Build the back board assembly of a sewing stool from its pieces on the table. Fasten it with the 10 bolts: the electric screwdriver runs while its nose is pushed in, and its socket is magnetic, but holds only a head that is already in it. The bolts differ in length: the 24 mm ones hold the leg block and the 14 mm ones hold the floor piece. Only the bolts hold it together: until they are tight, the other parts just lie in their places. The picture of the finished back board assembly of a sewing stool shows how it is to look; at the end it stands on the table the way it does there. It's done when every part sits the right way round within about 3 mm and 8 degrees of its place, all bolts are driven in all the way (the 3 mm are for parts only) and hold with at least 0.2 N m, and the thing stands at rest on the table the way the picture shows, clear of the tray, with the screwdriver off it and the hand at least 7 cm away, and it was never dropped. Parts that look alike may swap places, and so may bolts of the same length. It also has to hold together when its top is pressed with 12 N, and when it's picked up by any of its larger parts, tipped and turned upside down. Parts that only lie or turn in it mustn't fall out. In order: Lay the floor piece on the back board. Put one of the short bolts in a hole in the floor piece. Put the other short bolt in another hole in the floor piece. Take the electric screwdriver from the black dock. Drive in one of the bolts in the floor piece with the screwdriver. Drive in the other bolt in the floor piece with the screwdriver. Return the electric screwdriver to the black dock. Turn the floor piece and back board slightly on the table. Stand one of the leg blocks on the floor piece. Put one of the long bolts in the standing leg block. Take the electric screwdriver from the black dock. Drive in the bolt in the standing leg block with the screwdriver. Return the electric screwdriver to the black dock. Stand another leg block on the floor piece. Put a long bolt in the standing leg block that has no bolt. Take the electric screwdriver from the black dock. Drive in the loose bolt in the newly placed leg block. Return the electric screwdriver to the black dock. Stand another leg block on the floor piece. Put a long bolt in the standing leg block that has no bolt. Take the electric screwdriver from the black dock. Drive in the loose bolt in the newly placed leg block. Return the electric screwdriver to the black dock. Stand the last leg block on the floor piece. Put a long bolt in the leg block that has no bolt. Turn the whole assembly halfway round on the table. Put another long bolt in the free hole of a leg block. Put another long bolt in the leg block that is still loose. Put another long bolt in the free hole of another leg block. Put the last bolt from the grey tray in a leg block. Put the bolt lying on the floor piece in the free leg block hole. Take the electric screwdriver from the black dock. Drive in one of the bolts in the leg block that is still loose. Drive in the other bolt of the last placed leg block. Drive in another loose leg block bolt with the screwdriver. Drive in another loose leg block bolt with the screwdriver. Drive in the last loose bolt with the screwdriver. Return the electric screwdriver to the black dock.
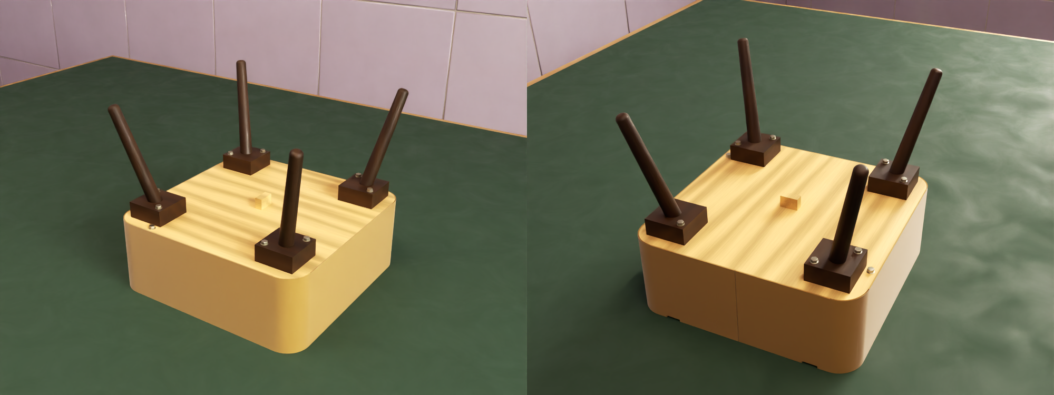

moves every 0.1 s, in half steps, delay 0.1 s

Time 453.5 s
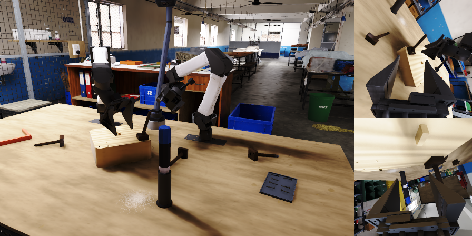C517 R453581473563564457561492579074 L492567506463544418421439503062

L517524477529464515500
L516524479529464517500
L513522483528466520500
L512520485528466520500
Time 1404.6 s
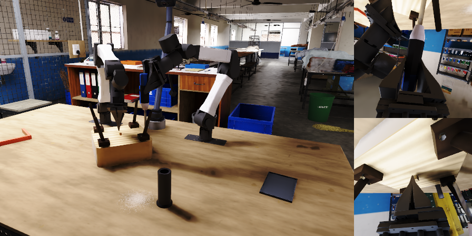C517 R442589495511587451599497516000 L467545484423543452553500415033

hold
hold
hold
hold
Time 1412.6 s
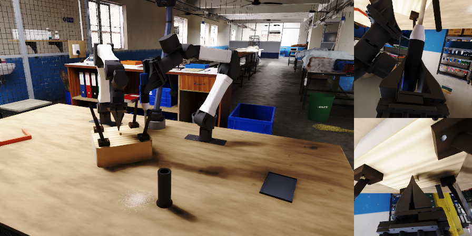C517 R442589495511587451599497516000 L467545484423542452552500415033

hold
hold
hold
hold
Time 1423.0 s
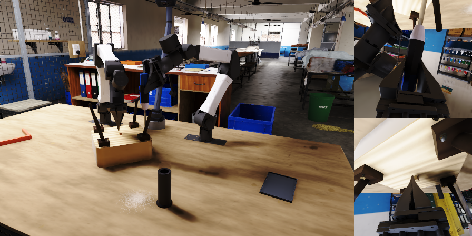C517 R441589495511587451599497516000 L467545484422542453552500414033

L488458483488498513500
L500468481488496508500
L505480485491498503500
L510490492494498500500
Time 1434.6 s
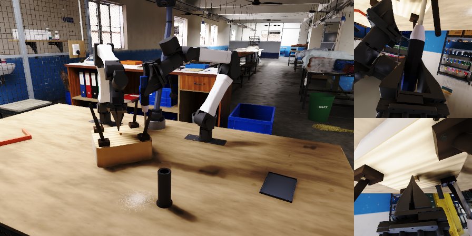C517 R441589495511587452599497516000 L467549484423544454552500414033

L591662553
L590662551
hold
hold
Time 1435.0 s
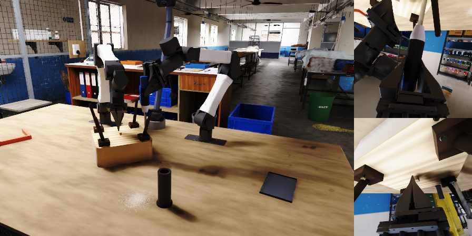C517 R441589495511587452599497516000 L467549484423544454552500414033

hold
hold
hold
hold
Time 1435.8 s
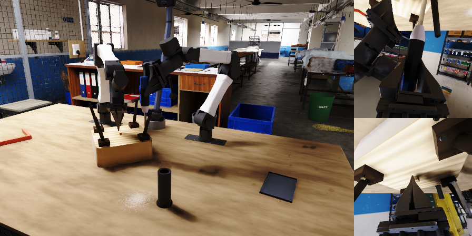C517 R441589495511587452599497516000 L468549484424544453552500415033

hold
hold
hold
hold
L590662555
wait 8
L588656552540500433500
L579640544536500439500
L567624540532500446500
L558606532528500452500
L549590525522500460500
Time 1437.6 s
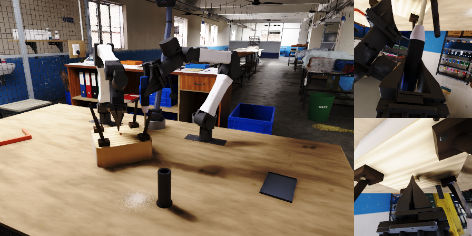C517 R441590495511587452599497516000 L467549484423544453552500415033

L540574522518500466500
L531560517514500474500
L523542511510500480500
L513522506504500488500
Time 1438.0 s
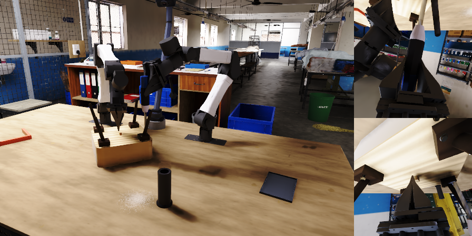C517 R441590495511587452599497516000 L467548484423542453553501415033

L506504500500500494500
L498484494494500502500
L491464493491500510500
L487450488488500515500
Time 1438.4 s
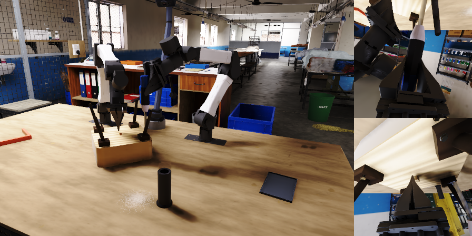C517 R441590495511587452599497516000 L467547484422542453552501415033

L485448488486500515500
L486448490
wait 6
L485446488
R500510500 L485444488
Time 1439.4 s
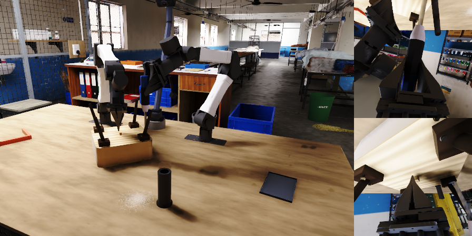C517 R441590495511587452599497516000 L467547484422542453553501415033

R498516501503500501500 L485440488485500518500
R496526506505500502500 L485440488
R494534513508498504500
R490540519513500506500
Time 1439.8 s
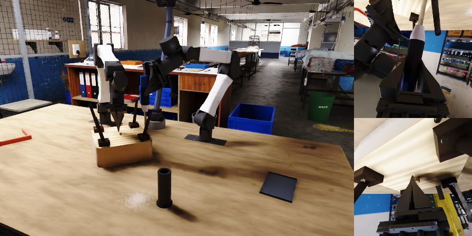C517 R441591495511587452599497516000 L467547484423542453553501415033

R488546526517500507500 L485436488484500521500
R483552531520500510500 L483416487480500526500
R484558538525498510500 L481396488476500534500
R482558538 L478382486474500539500
R482558538 L476368485470500542500
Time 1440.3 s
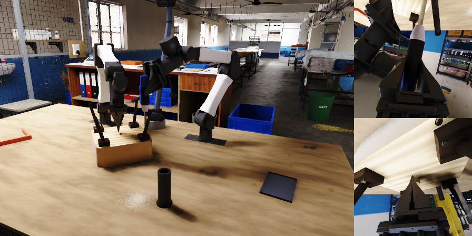C517 R441591495511587453599497517000 L467547484422542453553501415033

L476358485470500547500
L475346483469500549500
L472340482467500550500
L469336483
L472342482468500547500
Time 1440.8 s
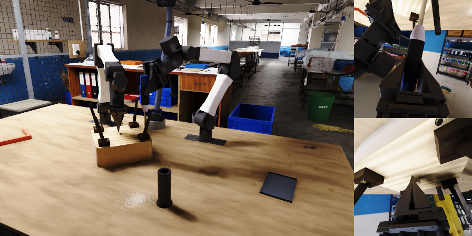C517 R441591495511587453599497517000 L467546484422541452553501415033

L481372488475500538500
L487402492
L487414494483500525500
hold
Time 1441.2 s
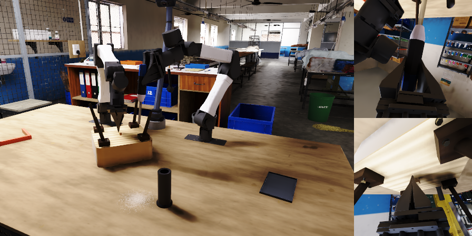C517 R441591495511587453599497517000 L465536483419531450553501415033

hold
hold
hold
hold
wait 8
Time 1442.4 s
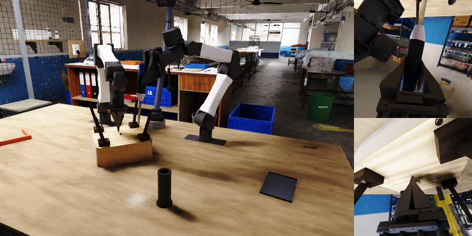C517 R441591495511587453599497517000 L465535483419530450553501415033

hold
hold
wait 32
R484552538523500511500 L490422497
R490530531518500509500 L494418506485502524500
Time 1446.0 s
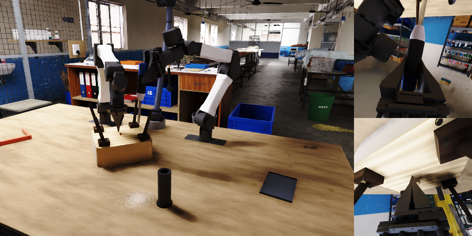C517 R441591495511587453599497517000 L465535483419530450553501415033

R494506525510500505500 L498412520
R499484522504496501500 L509404537487504524500
R499466522499492498500 L519394553489508523500
R492458524497484497500 L523392564491512522500
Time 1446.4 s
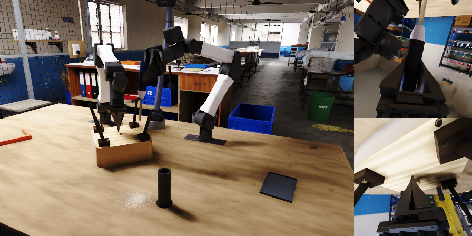C517 R442591496511588453598497517000 L466532487418531452550501414033

R485460522496480495500 L516400564491514522500
R484470516496478495500 L499418551490514520500
R484480510497478497500 L485436535491514518500
R489486504495478498500 L475446526493514517500
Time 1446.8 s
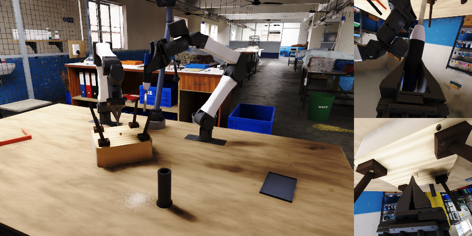C517 R440584498519585452595495529000 L468527499414532461541501409033

R492486503492478496500 L464452525493516517500
R494484500488472496500 L435468533495526515500
R496482499485468495500 L415482541495532515500
R499492498483464493500 L415488541495532515500
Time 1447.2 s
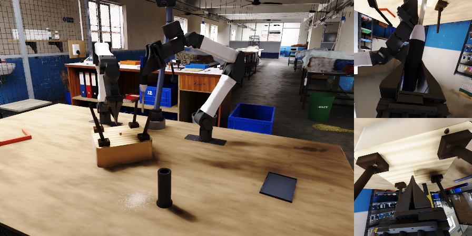C517 R439582498528583452589496545000 L462531505411537473530501405033

R505508496481466494500 L431488539495526517500
R514528497486470496500 L458482530496516518500
R518538498490478497500 L473472520
R513534493 L482466515495504523500
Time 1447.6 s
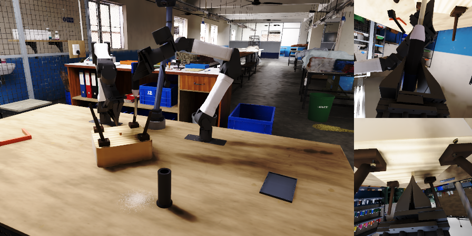C517 R441586497541577451578499563000 L453538511410540485517502401033

R509530490498498501500 L487460511
R506526494 L490456508
R506526498 L489448504
hold
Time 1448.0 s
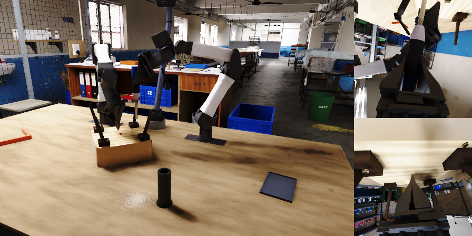C517 R442588496541576450577500564000 L454541513410541486516502401033

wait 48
L486440496
L486442496
L485444495
L485448495
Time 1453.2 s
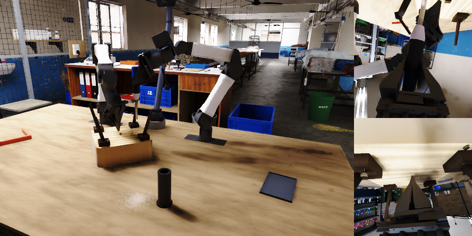C517 R442589496541576450577500564000 L454541513410541487516502401033

L485450495496498525500
L485450495
L486450496498498524500
L486450496
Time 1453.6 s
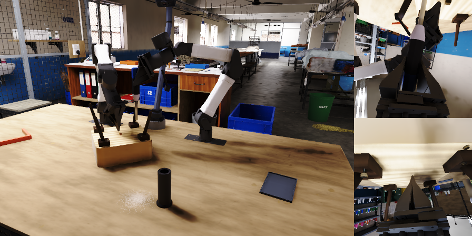C517 R442589496541576450577500564000 L454542513410541486516502401033

L487450494
L487450494496498525500
L488452496495498523500
L486454496497498520500
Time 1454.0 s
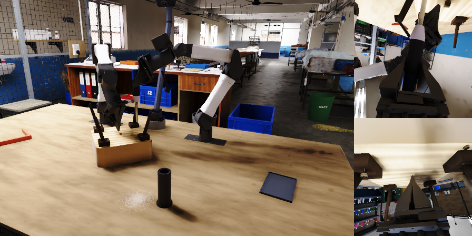C517 R442589496541576450577500564000 L454544513410542486516503401033

L487456494
L489460493497498520500
L488460496498498518500
L488458496
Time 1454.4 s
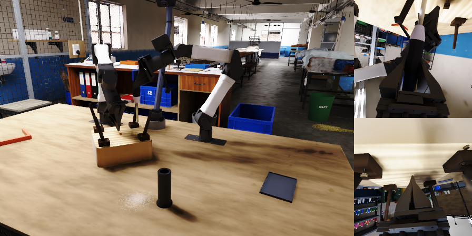C517 R442589496541576450577500564000 L454545513410542486516503401033

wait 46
L492464494497498516500
L501492497499498504500
L513524500502498493500
L526552501503498480500
L540580505505498466500
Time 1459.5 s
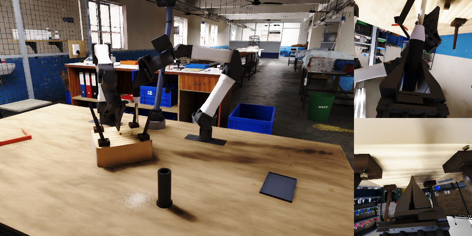C517 R442589496541576450577500564000 L454545513410542486516503401033

L555606506509496454500
L571630509511496441500
L588654514513498430500
L601670515514496421500
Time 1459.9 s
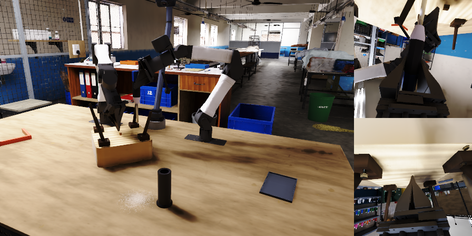C517 R442589496541576450577500564000 L454546514411543486516502401033

L603670516516496420500
hold
hold
hold
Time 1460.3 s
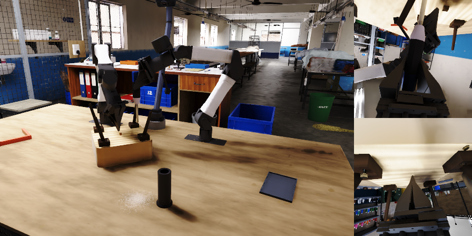C517 R442589496541576450577500564000 L455547513411544486517503402033

hold
L603668516
hold
hold
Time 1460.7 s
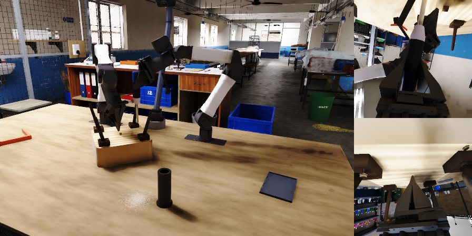C517 R442589496541576450577500564000 L455548513411544486517503402033

hold
hold
hold
L603666516
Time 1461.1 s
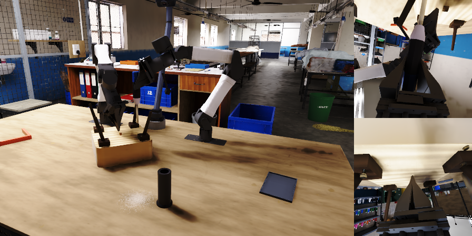C517 R442589496541576450577500564000 L455548513411544486517503402033

hold
hold
L603666516
hold
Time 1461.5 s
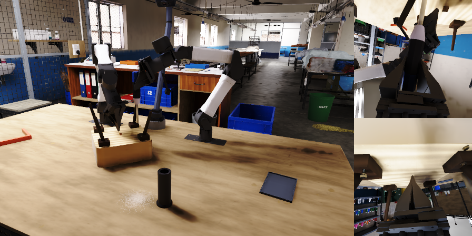C517 R442589496541576450577500564000 L455548513411544486517503402033

hold
L603666516
hold
hold
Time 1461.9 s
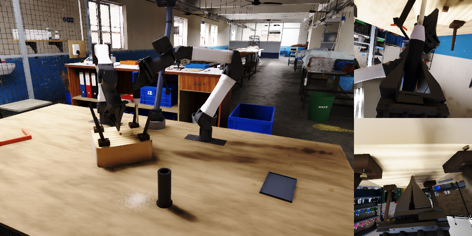C517 R442589496541576450577500564000 L455548513411544486517503402033

L603666516
hold
hold
L603666516
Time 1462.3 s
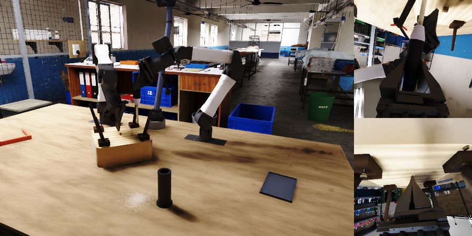C517 R442589496541576450577500564000 L455548513411544486517503402033

hold
hold
hold
hold
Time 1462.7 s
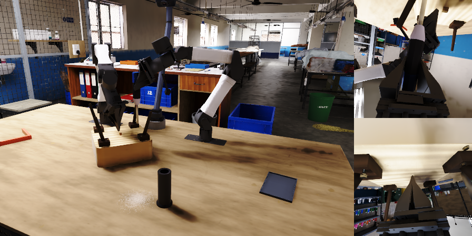C517 R442589496541576450577500564000 L455548513411544486517503402033

hold
L602666519
hold
L603664516
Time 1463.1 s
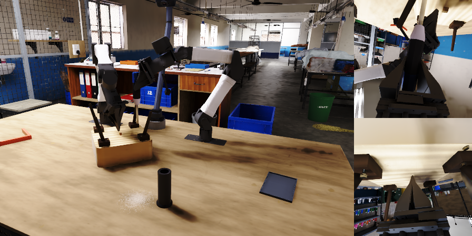C517 R442589496541576450577500564000 L455549513411544486517503402033

hold
L603666516514500421500
hold
L603666516
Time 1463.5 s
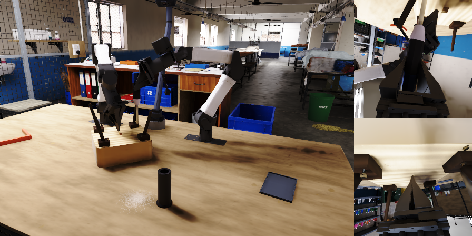C517 R442589496541576450577500564000 L455549513411544486517503402033

hold
L603666515
hold
L603664516
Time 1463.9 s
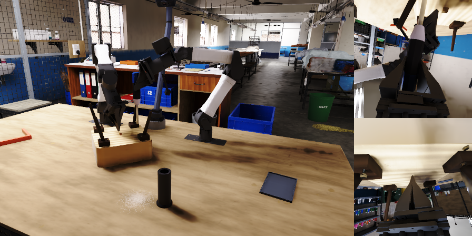C517 R442589496541576450577500564000 L455549513411544486517503402033

hold
hold
hold
L604664518
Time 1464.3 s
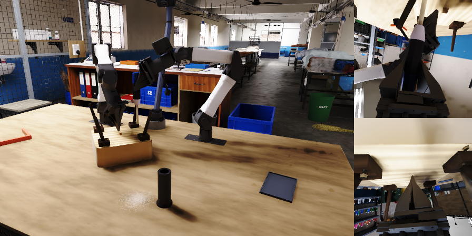C517 R442589496541576450577500564000 L455549513411544486517503402033

hold
L603666516
hold
L604666518
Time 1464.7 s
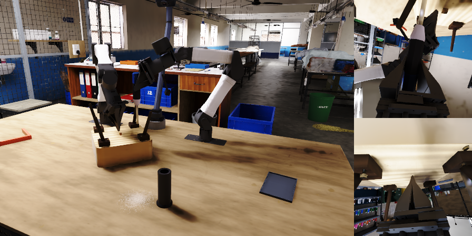C517 R442589496541576450577500564000 L455549513411544485518503402033

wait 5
L600662518512502421500
L591646517513502428500
L581628512510500437500
L566612513508502444500
L555594510506502451500
L545578507505500460500
L536564504503500467500
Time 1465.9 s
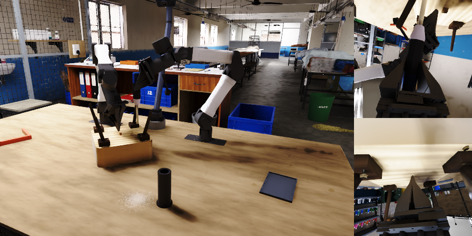C517 R442589496541576450577500564000 L455548513411543485518504402033

L525546504502502476500
L514528504501502485500
L505508502500502494500
L497488497496500501500
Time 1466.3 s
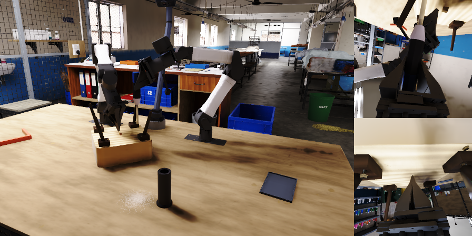C517 R442589496541576450577500564000 L454547513410542485518504402033

L489468498495502510500
L484452497493502517500
L484450497
hold
L484450497494502519500
